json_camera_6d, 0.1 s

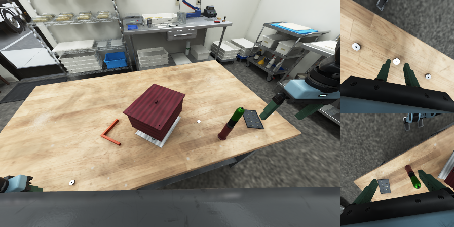R 365 7 369, 0 64 76, -100 1 -1, 110. L -545 320 446, -1 65 76, -86 39 -33, 36. Base. Camera 1349, 0 -64 -77
{"right": {"position": [0.365, 0.007, 0.369], "rotation": [0.011, 0.764, -0.645, -1.000, 0.006, -0.009], "gripper": 0.110}, "left": {"position": [-0.545, 0.320, 0.446], "rotation": [0.510, 0.659, -0.553, -0.860, 0.386, -0.333], "gripper": 0.036}, "base": [0.000, 0.000, 0.000]}

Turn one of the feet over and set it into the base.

{"right": {"position": [0.365, 0.007, 0.369], "rotation": [0.012, 0.764, -0.646, -1.000, 0.007, -0.010], "gripper": 0.110}, "left": {"position": [-0.545, 0.321, 0.448], "rotation": [0.518, 0.656, -0.550, -0.856, 0.392, -0.338], "gripper": 0.039}, "base": [0.000, 0.000, 0.000]}
